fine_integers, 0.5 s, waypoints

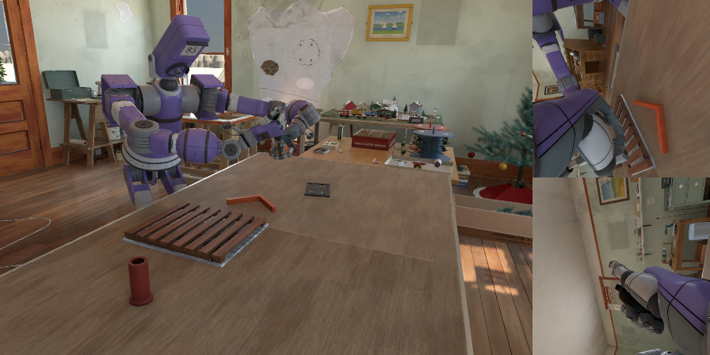R 611 200 1102, -25 70 67, 93 37 -4, 0, tips 69 94 79, 21 35 77, 5 31 66, -11 31 66. L 587 224 913, 62 -49 -61, 69 72 13, 0, tips 17 -41 107, 19 -52 108, 7 -45 62, -10 -43 55. Base. Camera 1610 -568 1237, -78 56 -29, 57 82 2
61085,19985,110154,-5285,-7106,-11023,0,6862,9380,7917,2088,3461,7739,505,3057,6622,-1110,3106,6582,58723,22429,91278,8972,20507,-2760,0,1695,-4061,10675,1931,-5215,10844,690,-4549,6232,-1034,-4286,5545,0,0,0

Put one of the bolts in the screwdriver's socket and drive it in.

61067,20006,110191,-5278,-7103,-11029,0,6370,9600,7930,2105,3429,7322,505,3179,6240,-1114,3126,6383,59127,22299,91206,9099,20462,-2941,0,1828,-5636,9539,2257,-3728,9771,690,-4554,6227,-1031,-4241,5610,5,-10,0
